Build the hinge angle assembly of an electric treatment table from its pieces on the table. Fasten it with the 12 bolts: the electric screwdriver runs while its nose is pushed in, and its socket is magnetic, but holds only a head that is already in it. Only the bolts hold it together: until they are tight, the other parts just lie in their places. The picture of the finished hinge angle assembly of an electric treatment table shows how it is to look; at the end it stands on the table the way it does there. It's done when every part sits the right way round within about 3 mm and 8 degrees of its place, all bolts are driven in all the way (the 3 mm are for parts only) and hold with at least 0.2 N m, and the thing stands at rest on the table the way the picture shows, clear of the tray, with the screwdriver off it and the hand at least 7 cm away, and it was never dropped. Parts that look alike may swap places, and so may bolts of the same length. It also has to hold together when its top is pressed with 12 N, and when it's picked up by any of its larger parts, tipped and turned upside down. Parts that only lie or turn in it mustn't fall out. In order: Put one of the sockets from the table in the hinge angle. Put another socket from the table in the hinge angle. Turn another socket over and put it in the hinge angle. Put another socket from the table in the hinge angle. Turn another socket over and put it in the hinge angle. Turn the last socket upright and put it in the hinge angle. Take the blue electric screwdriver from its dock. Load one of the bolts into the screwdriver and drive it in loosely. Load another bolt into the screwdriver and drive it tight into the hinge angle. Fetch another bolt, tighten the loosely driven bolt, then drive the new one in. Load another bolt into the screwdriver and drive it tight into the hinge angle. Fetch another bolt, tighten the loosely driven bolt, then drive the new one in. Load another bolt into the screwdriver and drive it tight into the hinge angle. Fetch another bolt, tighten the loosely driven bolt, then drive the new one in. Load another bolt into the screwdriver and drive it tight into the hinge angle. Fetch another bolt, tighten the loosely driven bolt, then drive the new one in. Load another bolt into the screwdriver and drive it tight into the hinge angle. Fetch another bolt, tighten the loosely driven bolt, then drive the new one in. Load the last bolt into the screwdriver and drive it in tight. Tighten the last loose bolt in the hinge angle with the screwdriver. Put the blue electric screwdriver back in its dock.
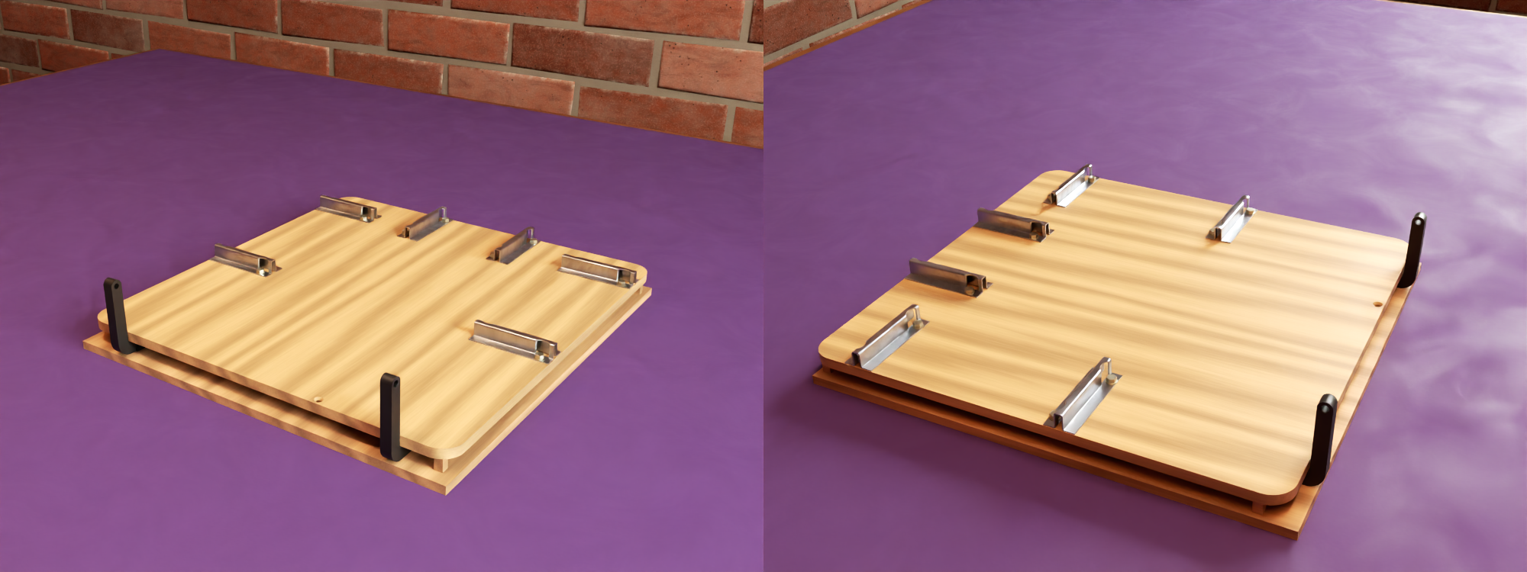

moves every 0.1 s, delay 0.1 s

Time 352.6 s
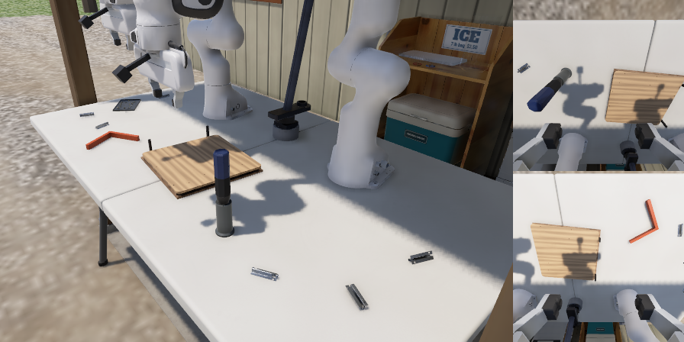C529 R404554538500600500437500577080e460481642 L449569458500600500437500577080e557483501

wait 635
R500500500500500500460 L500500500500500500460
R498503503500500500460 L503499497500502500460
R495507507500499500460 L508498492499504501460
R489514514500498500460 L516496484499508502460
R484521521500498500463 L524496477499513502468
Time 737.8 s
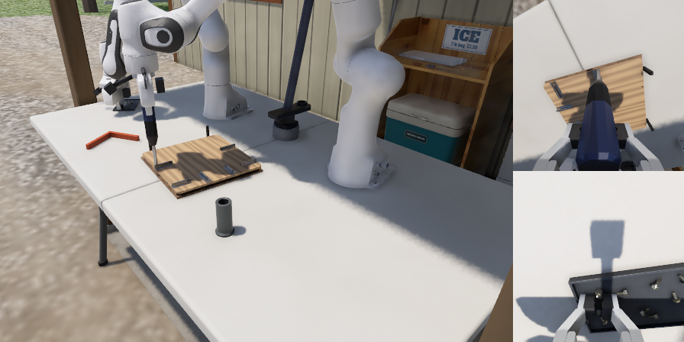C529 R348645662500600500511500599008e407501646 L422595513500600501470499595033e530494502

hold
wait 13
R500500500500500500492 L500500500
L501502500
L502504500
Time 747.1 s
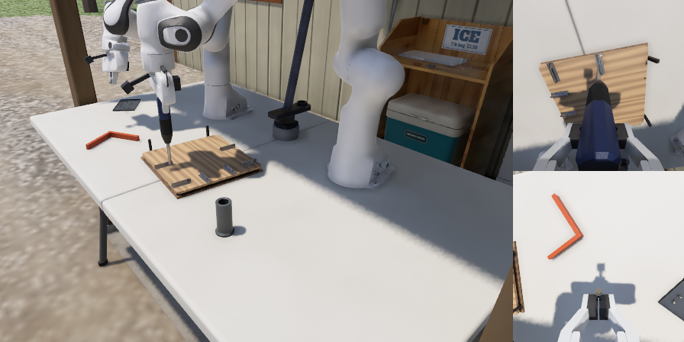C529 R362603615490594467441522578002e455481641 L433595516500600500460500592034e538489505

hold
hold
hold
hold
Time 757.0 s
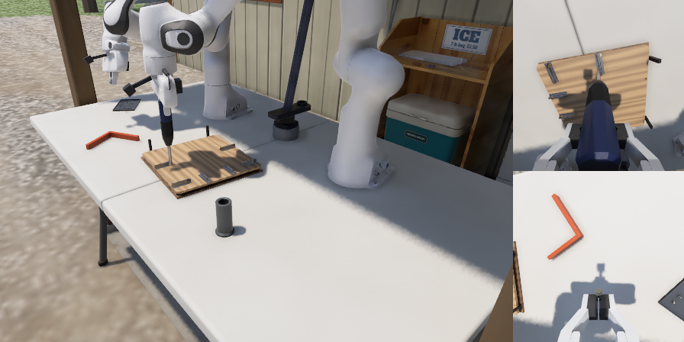C529 R362603614490594467440521577002e455481641 L433597517499600500460499592033e538489505

R508501482497492506500 L499482500500493499500
R511501474495489509500 L498471500500495500500
R512500468494487510500 L492461502
R514501465493486510500 L485461505500501500500
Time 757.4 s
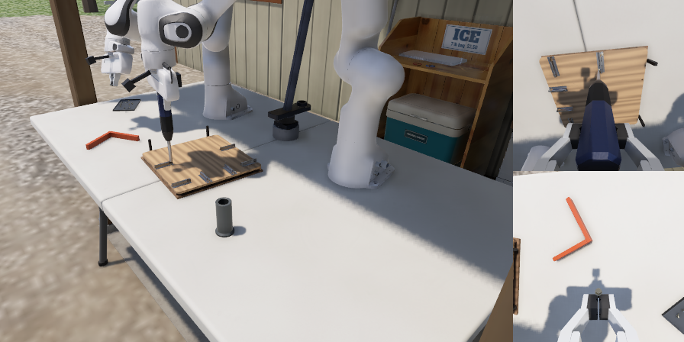C529 R365604607486591461431519570002e456481641 L433591517500600500452500588033e541488506

R514501464492486510500 L475462509500504500500
R515501464492486509500 L468462512500505500500
R515500464491486508500 L465462513500506500500
R515500465490486508500 L465462512501506501500
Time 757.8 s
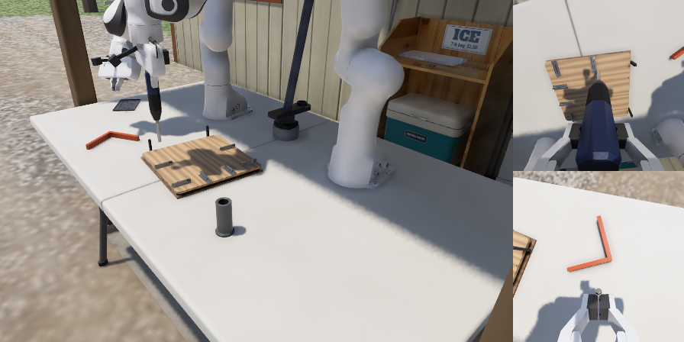C529 R371604593481584449416513553002e456481639 L424575520500600500455500589033e538489506

R514500464489485508500 L465462513501505501500
R515500463488485507500 L465463512500505501500
R515501464488486506500 L466465512500506500500
R516500464488486505500 L467467512500505501500
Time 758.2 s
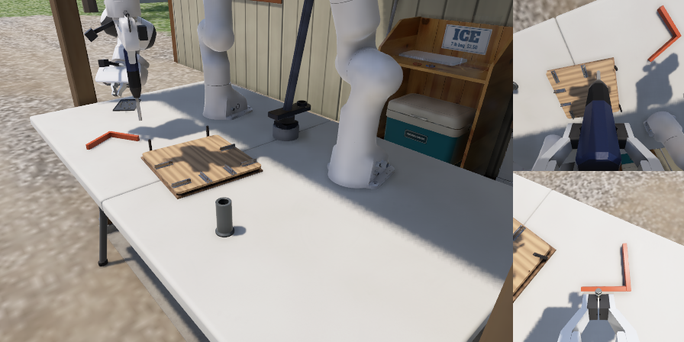C529 R377604577484573434406509532002e453482638 L410560526500600500463500593033e528495506

R515500463487485504500 L472472510500504501500
R515500463487485504500 L478479509500503501500
R515500464486486503500 L486492505500502500500
R516499464486486502500 L493502503
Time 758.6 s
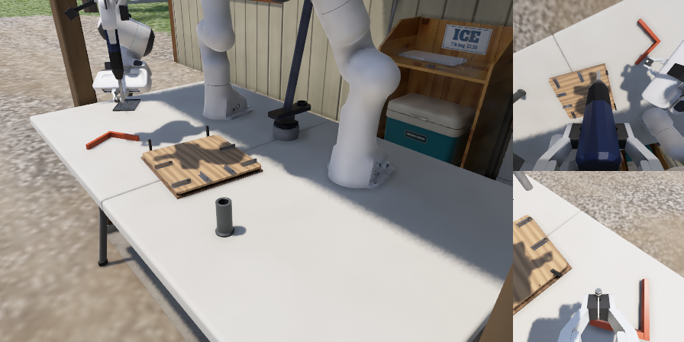C529 R383604562494560420401505511002e448483635 L398548530500600500469500595033e516505508

R516500464486486501500 L498504501
R516500464486486501500
R516501465486486499500
R516501466487487498500e470512489
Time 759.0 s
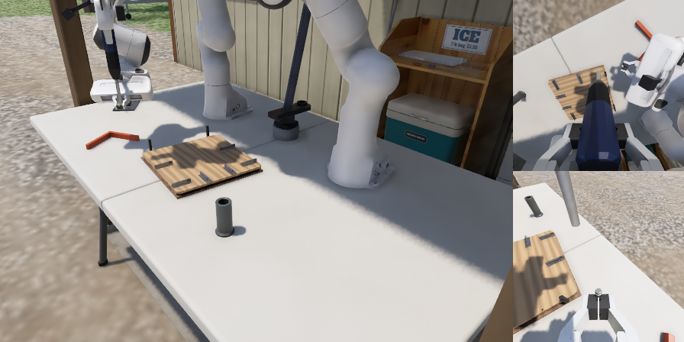C529 R390604545511541410401501488002e436486629 L397550531500600500470500595033e514508509

R514500470488489498500 L500499500
R510499477490491498500
R506499484494493498500
R504500490496496499500
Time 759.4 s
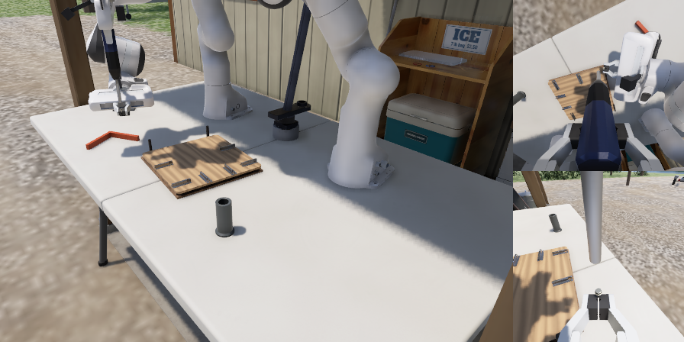C529 R395604534525528407403500474002e428490626 L397550531500600500470500595033e514508509

hold
hold
hold
R500500500
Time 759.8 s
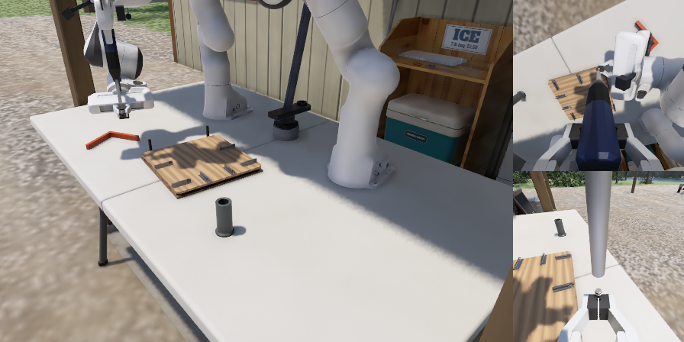C529 R396604531528524407404500471002e426492625 L397550531500600500470500595033e514508509

hold
hold
R500500500500499500500
hold
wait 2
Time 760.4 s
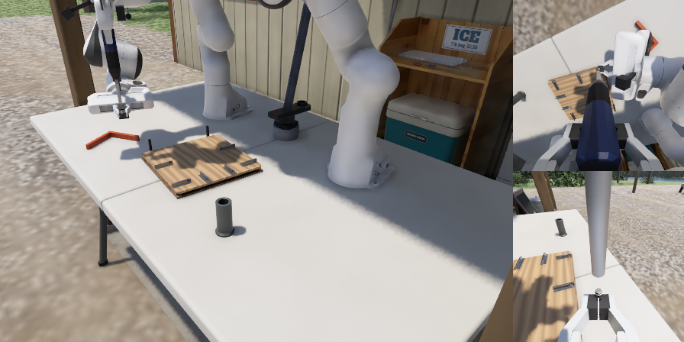C529 R396604531529524407405500470002e426492625 L397550531500600500470500595033e514508509

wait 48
L500500500500498500500
L500501500500494500500
L500503501500490500500
L500504501500487500500
L500506500500485500500
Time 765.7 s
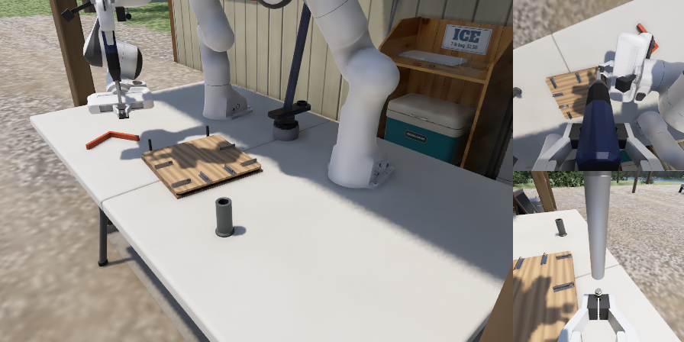C529 R396604531529524407405500470002e426492625 L396551531500600500462500592033e514507509

L500506500500484500500
L500506501500486500500
L500504501500488501500
L500504500500492500500
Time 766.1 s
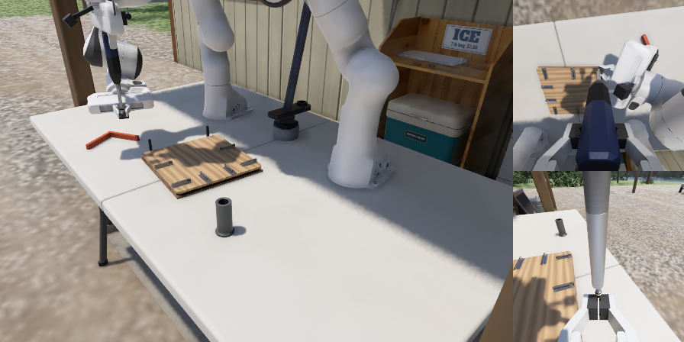C529 R396604531529524407405500470002e426492625 L396553531500600500442500582033e514507510

R500499500 L500504500500495500500
L500503500
L500502500
L501501500
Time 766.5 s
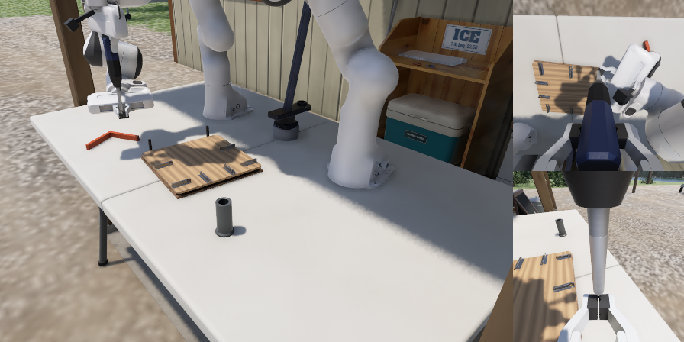C529 R396604531529524407405500470002e426492625 L396556531500600500435499576033e515507510

L501502500
L500502500
hold
L500502500
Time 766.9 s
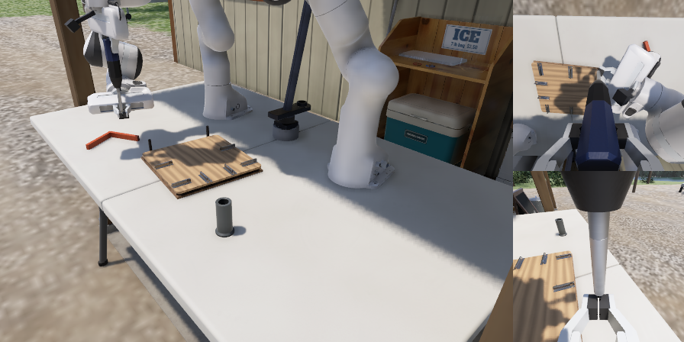C529 R396604531529525408405500470002e426492625 L396556531499600500436499576033e515506509

hold
hold
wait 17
L501501500
L502501499
